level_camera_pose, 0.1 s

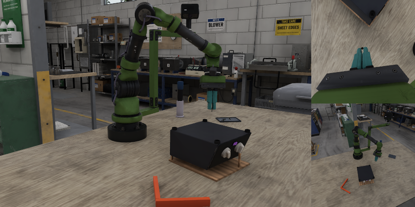R 225 230 1071, -3 98 -20, -100 -2 1, 6. Camera 378, 0 20 98, 100 0 0
R556557518497598480400498501006

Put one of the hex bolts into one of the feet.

R550554507498594466400499503005
